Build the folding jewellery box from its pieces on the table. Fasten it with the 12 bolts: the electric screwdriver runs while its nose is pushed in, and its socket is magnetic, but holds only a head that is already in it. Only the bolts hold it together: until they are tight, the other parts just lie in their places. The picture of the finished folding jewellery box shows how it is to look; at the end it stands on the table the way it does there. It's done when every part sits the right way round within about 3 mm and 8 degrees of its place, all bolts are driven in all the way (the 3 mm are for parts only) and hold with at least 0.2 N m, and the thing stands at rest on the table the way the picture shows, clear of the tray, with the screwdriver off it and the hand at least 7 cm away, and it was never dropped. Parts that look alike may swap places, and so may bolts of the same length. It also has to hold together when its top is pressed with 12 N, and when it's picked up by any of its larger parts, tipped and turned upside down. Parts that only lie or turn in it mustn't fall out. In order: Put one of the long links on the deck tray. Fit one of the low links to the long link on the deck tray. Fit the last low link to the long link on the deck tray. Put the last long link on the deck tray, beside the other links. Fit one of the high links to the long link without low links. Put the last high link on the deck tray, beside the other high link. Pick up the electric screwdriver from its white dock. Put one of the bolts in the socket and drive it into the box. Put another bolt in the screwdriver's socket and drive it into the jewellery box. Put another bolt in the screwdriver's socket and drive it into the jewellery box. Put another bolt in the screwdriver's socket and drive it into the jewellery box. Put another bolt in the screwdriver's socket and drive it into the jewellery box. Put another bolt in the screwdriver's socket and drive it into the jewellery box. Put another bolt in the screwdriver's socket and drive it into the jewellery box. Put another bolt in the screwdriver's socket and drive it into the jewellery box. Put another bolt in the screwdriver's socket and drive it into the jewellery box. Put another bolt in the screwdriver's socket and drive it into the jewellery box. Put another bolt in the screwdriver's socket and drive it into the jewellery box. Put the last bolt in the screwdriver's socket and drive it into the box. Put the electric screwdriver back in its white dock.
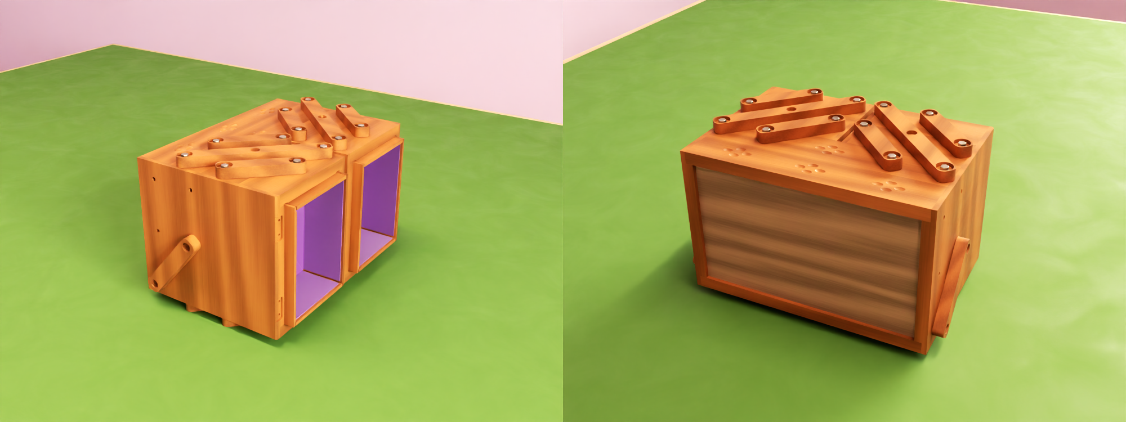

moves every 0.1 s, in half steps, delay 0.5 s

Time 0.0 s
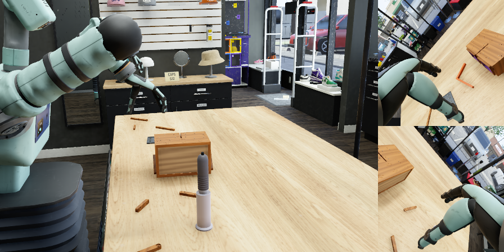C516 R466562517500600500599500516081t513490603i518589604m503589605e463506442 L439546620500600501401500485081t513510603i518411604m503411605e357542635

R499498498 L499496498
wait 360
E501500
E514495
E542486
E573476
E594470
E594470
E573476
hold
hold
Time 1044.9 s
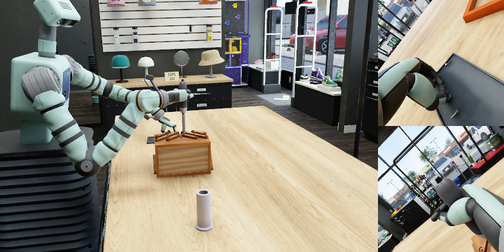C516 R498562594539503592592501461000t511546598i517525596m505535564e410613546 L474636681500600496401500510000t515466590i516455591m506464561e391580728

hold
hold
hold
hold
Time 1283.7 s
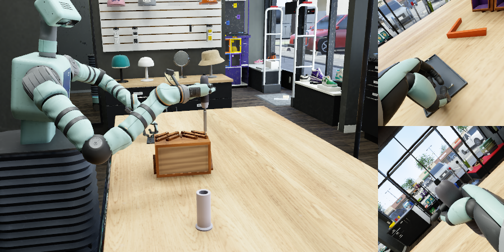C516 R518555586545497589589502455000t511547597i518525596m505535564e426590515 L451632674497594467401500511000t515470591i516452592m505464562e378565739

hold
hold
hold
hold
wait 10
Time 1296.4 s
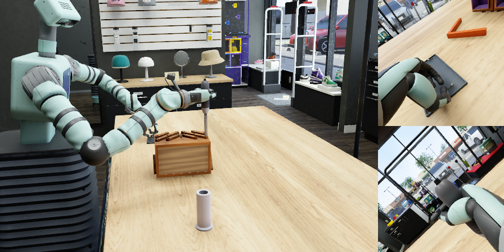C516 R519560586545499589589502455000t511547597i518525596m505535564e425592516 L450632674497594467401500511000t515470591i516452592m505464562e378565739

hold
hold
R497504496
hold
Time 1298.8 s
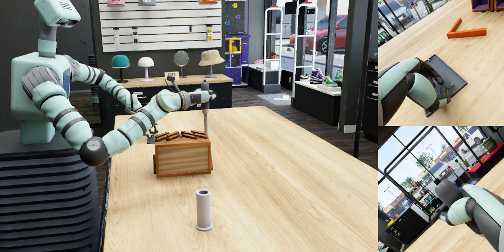C516 R518561586545499589589502455000t511547597i518525596m505535564e425592516 L450632674497594467401500511000t515470591i516452592m505464562e378565739

hold
hold
hold
hold
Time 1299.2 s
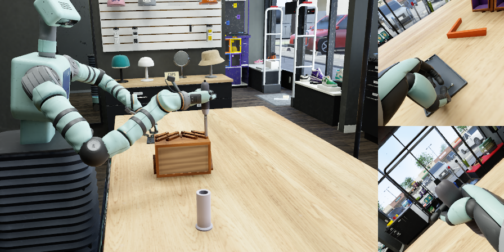C516 R519561586545499589589502455000t511547597i518525596m505535564e425592516 L450632674497594467401500511000t515470591i516452592m505464562e378565739

hold
R500506498
hold
hold
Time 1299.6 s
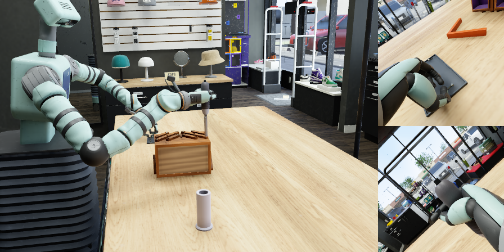C516 R519561586545499589589502455000t511547597i518525596m505535564e425592516 L450632674497594467401500511000t515470591i516452592m505464562e378565739

hold
Re465608673
hold
hold
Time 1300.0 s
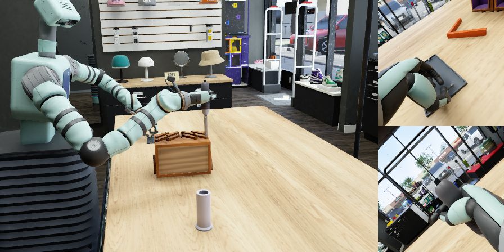C516 R519561586545499589589502455000t511547597i518525596m505535564e425592516 L450632674497594467401500511000t515470591i516452592m505464562e378565739

hold
R499504494
hold
hold
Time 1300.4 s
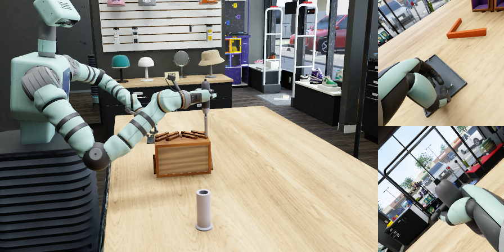C516 R519561585545498589589503455000t511547597i518525596m505535564e421605535 L451632674497594467401500511000t515470591i516452592m505464562e378565739

hold
hold
hold
hold
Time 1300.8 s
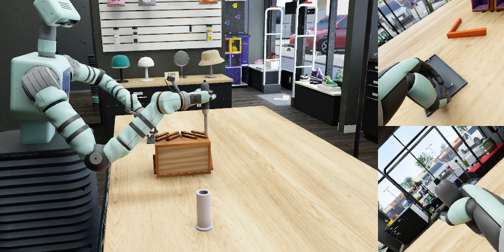C516 R519562585545499589589503455000t511547597i518525596m505535564e421605537 L450632674497594467401500511000t515470591i516452592m505464562e378565739

hold
hold
hold
hold
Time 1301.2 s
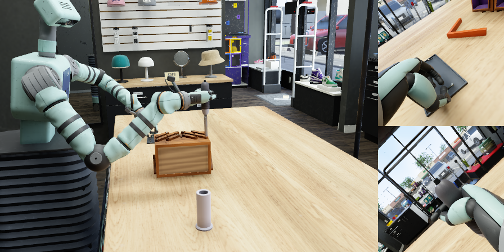C516 R519562585545499589589503455000t511547597i518525596m505535564e421605537 L450632674497594467401500511000t515470591i516452592m505464562e378565739

hold
hold
hold
hold
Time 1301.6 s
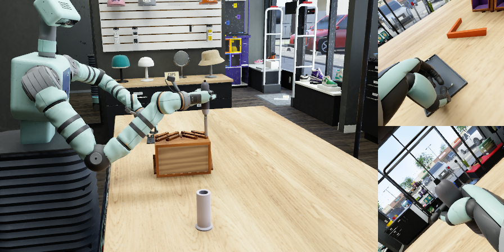C516 R519562585545499589589503455000t511547597i518525596m505535564e421605537 L450632674497594467401500511000t515470591i516452592m505464562e378565739

hold
hold
hold
hold
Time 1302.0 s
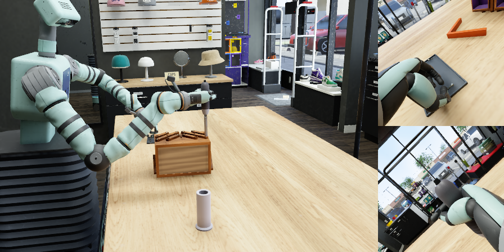C516 R519562585545499589589503455000t511547597i518525596m505535564e421605537 L450632674497594467401500511000t515470591i516452592m505464562e378565739

hold
hold
hold
hold
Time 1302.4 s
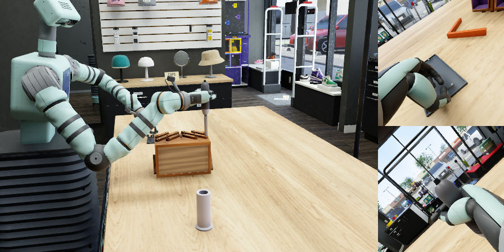C516 R519562585545499589589503455000t511547597i518525596m505535564e421605537 L450632674497594467401500511000t515470591i516452592m505464562e378565739

hold
hold
hold
hold
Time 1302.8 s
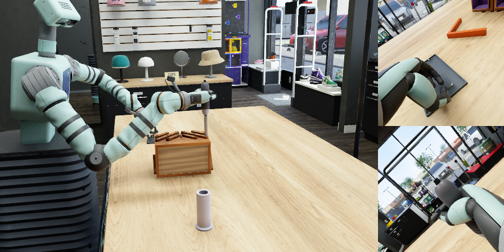C516 R519561585545499589589503455000t511547597i518525596m505535564e421605537 L450632674497594467401500511000t515470591i516452592m505464562e378565739

hold
hold
hold
hold
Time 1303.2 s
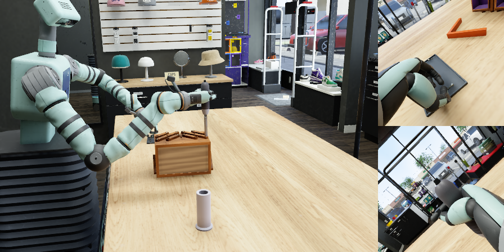C516 R519561585545499589589503455000t511547597i518525596m505535564e421605537 L450632674497594467401500511000t515470591i516452592m505464562e378565739

hold
hold
hold
hold
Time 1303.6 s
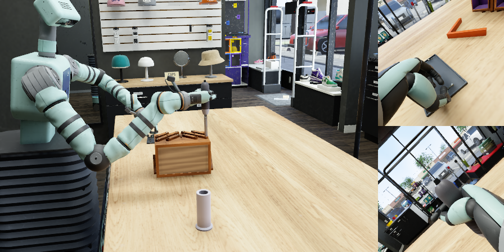C516 R519561585545499589589503455000t511547597i518525596m505535564e421605537 L450632674497594467401500511000t515470591i516452592m505464562e378565739

hold
hold
hold
hold
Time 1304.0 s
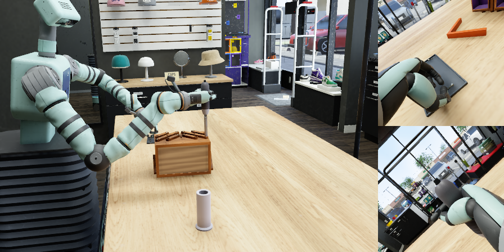C516 R519561585545499589589503455000t511547597i518525596m505535564e421605537 L450632674497594467401500511000t515470591i516452592m505464562e378565739

hold
L499498496500498500500
L501502494500494500500
L503504493502492500500
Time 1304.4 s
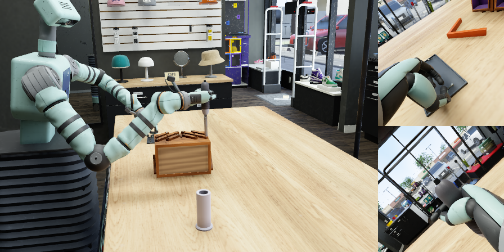C516 R519561585545499589589503455000t511547597i518525596m505535564e421605537 L450632674497594467401500511000t515470591i516452592m505464562e378565739

L501504492502490500500
L501504492500490500500
L503504491500490498500
L503506493500490498500
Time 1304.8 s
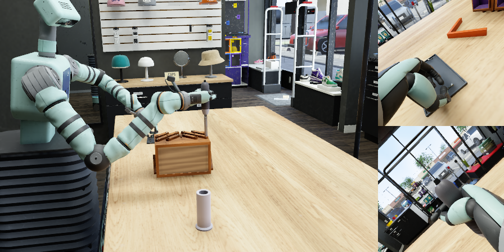C516 R519561585545499589589503455000t511547597i518525596m505535564e421605537 L451632673497594467400500509000t515470591i516452592m505464562e378567739

L501510496
L500510498
hold
hold
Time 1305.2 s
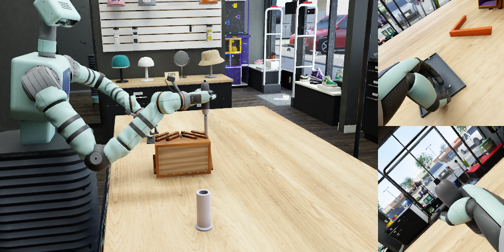C516 R519561585545499589589503455000t511547597i518525596m505535564e421605537 L451633672500594467400500502000t515470591i516452592m505464562e378570738

hold
hold
hold
hold
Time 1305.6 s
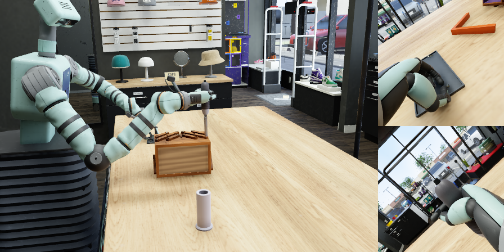C516 R519562585545499589589503455000t511547597i518525596m505535564e421605537 L452636672501594467400501499000t515470591i516452592m505464562e377573737

hold
hold
hold
hold
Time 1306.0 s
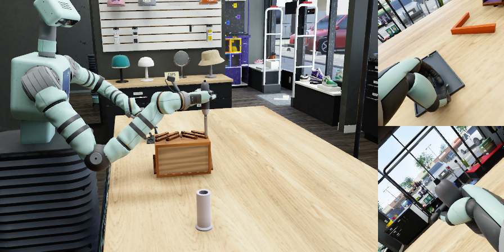C516 R519561585545499589589503455000t511547597i518525596m505535564e421605537 L452636672501594467400501499000t515470591i516452592m505464562e377573737

hold
hold
hold
hold
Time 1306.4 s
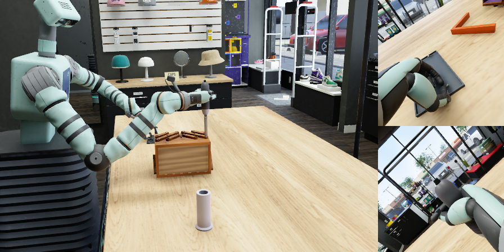C516 R519561585545499589589503455000t511547597i518525596m505535564e421605537 L452636672501594467400501499000t515470591i516452592m505464562e377573737

L500498498
L500500498
hold
L499500496
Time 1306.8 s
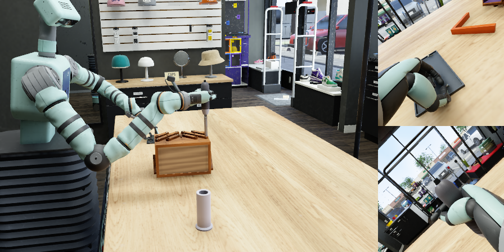C516 R519562585545499589589503455000t511547597i518525596m505535564e421605537 L452636672501594467400501499000t515470591i516452592m505464562e377573737

hold
Lt500499500i500502500
Lt499495500i500505499
L498498500i500506499
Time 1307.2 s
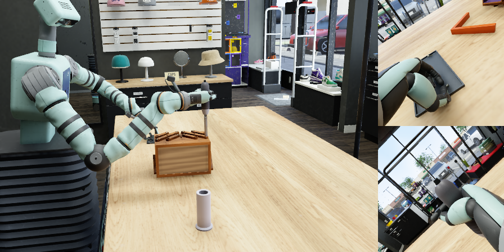C516 R519561585545499589589503455000t511547597i518525596m505535564e421605537 L452636672501594467400501499000t515469591i516452592m505464562e377574737

L500498500
L500500498t500500499i500501499
Li500501499m500500499
L500498498m500500498
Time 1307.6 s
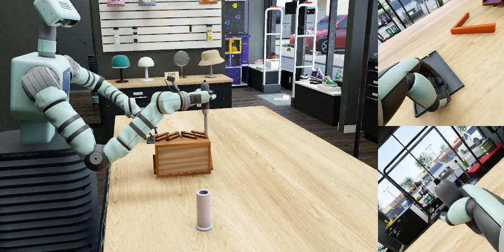C516 R519561585545499589589503455000t511547597i518525596m505535564e421605537 L452636672501594467400501499000t515468590i516453592m505464562e377574737

hold
Li500502499m500500498
L498498498
hold
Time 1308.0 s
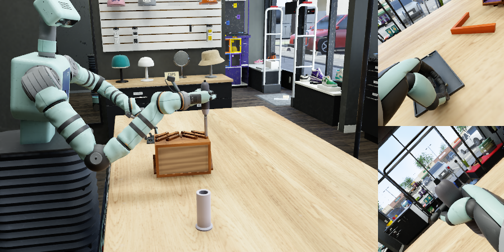C516 R519561585545499589589503455000t511547597i518525596m505535564e421605537 L452636672501594467400501499000t514466590i516455592m505464562e377574737

L500500498
hold
hold
hold
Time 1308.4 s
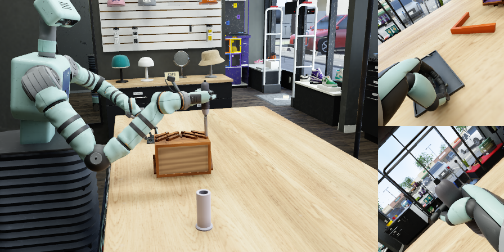C516 R519562585545499589589503455000t511547597i518525596m505535564e421605537 L452636672501594467400501499000t515467590i516455592m505464559e377574737

hold
hold
Le474546486
hold
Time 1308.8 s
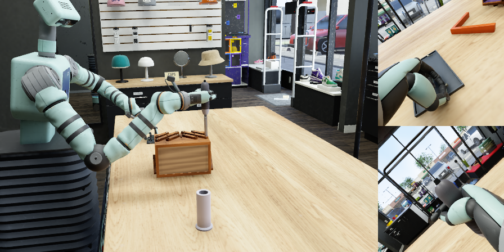C516 R519561585545499589589503455000t511547597i518525596m505535564e421605537 L452636672501594467400501499000t515467590i516456592m505464559e377574737

L498498500
hold
hold
hold
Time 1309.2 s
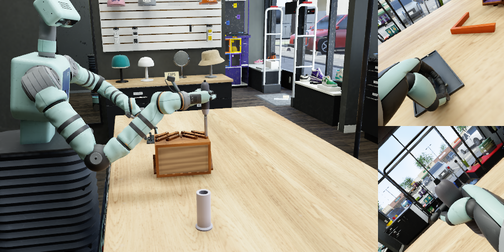C516 R519562585545499589589503455000t511547597i518525596m505535564e421605537 L452636672501594467400501499000t515467590i516456592m505464559e375578736

hold
hold
hold
hold
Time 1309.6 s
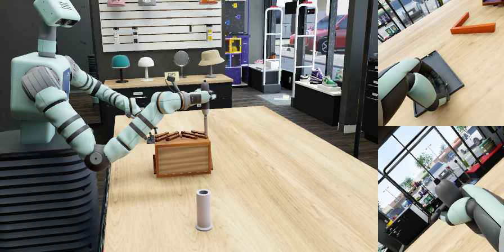C516 R519562585545499589589503455000t511547597i518525596m505535564e421605537 L452636672501594467400501499000t515467590i516456592m505464559e374579735

L502498498
L506498499
L510498501
L512498502
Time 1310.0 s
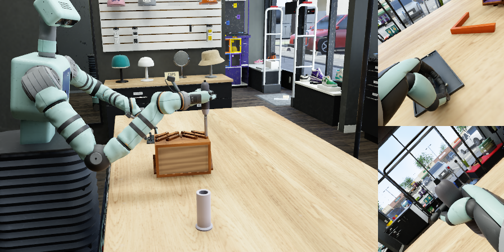C516 R519561585545499589589503455000t511547597i518525596m505535564e421605537 L452636672501594467400501499000t515467590i516456592m505464559e373579735

L510498501
L506498499
hold
hold
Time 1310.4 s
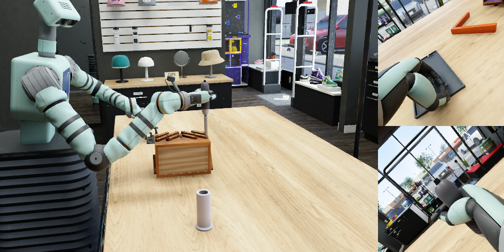C516 R519561585545499589589503455000t511547597i518525596m505535564e421605537 L453636672501594467400501499000t515467590i516456591m505464559e374579735

hold
hold
hold
Li500501500
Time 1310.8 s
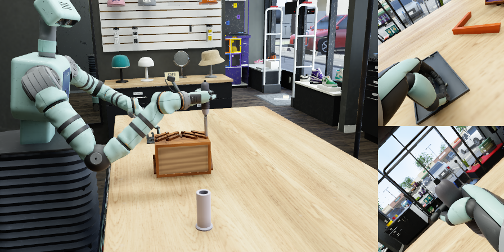C516 R519562585545499589589503455000t511547597i518525596m505535564e421605537 L454636672501594467400501499000t515467590i516456591m505464559e375579735

L500500498t500499500i500501500
Lt500501500i500499500
Lt500502500i500498500
Lt500503500i500497500
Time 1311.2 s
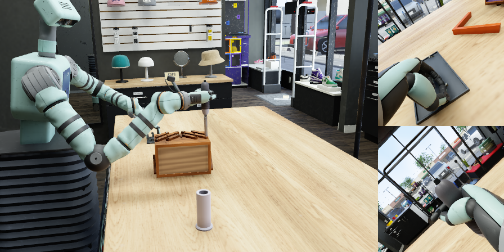C516 R519561585545499589589503455000t511547597i518525596m505535564e421605537 L454636672501594467400501499000t515467590i516456591m505464559e375579735

hold
hold
Lt500503501
hold
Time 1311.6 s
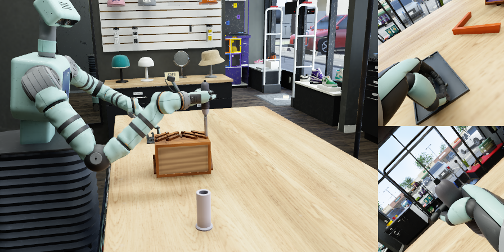C516 R519561585545499589589503455000t511547597i518525596m505535564e421605537 L454636672501594467400501499000t515467590i516455591m505464559e375579734

Lt500503501
hold
L498498500t499503501
Lt499496501i500504500m500500504
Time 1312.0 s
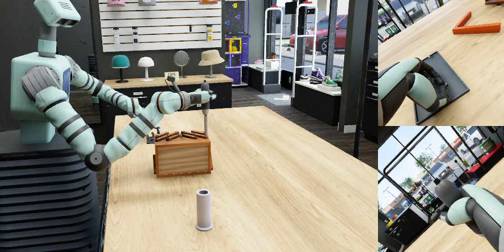C516 R519562585545499589589503455000t511547597i518525596m505535564e421605537 L455636672501594467400501499000t515469590i516453591m505464559e376579734

L500498498
Lt500495500i500504500
Lt500496500m500499501
Lt500499499i500502499m500499499
Lm500500498
Rt506510495 Lm500500498
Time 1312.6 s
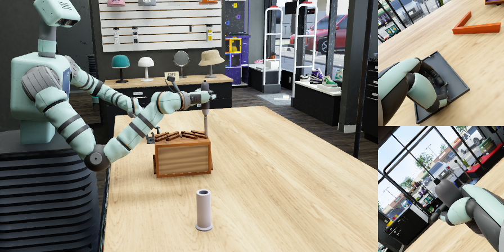C516 R518561585545499589589503455000t511547597i518525596m505535564e421605537 L454636672501594467400501499000t515468591i516455592m505464562e375579735

Lm500500498
Lm500500498
hold
hold
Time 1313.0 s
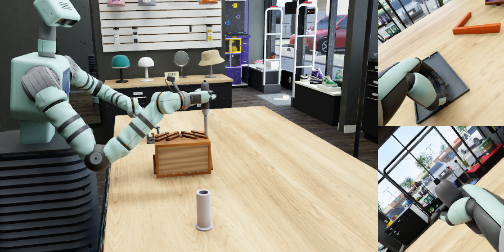C516 R519561585545499589589503455000t511547597i518525596m505535564e421605537 L454636672501594467400501499000t515467590i516456592m505463561e375579734

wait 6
Le479540483
hold
L498498500
Lt500499500
hold
hold
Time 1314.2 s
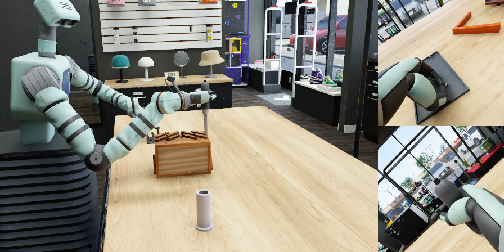C516 R519561585545499589589503455000t511547597i518525596m505535564e421605537 L455636672501594467400501499000t515467590i516456592m505464559e374583733

hold
hold
hold
hold
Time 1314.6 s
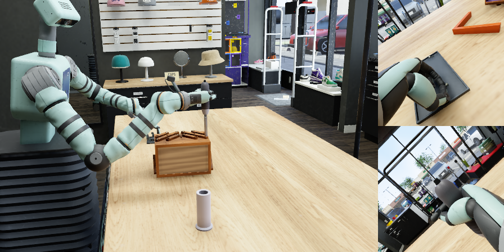C516 R519561585545499589589503455000t511547597i518525596m505535564e421605537 L454636672501594467400501499000t515467590i516456592m505464559e373584733

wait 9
L500496498
R500494498 L500488498
R500478500 L500474498
R495458505504498499500 L501454496498498500500
R484436513506494499500 L503436491492498499500
R477426520506490501500 L504430487483496496500
R472420526508486501500 L508432485475494496500
R467426535508482501500 L510440484471494494500
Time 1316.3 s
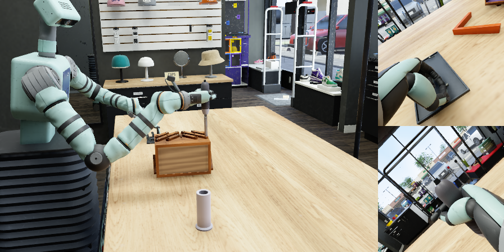C516 R519560585545499589589503455000t511547597i518525596m505535564e422605538 L454635672501594467400501499000t515467590i516456592m505464559e373583733

R462436542510478502500 L512448486469492495500
R457452549514474502500 L510454484467492495500
R451468554516470502500 L508460485467492493500
R448482556516470502500 L508462485469492493500
